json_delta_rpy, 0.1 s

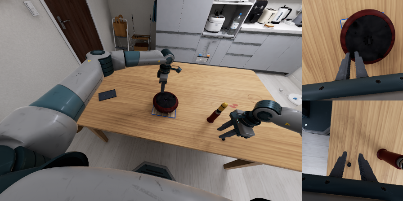R 437 -352 838, 0 15 -99, 100 -1 0, 36. L 676 38 888, 0 0 -100, -100 0 0, 14. Base. Camera 130 13 1433, 61 13 -78, 20 -98 0

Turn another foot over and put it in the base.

{"right": {"position": {"x": -1.2, "y": -7.0, "z": -3.5}, "rotation": {"roll": -1.4, "pitch": 0.2, "yaw": 0.2}}, "left": {"grip": 0.06}}
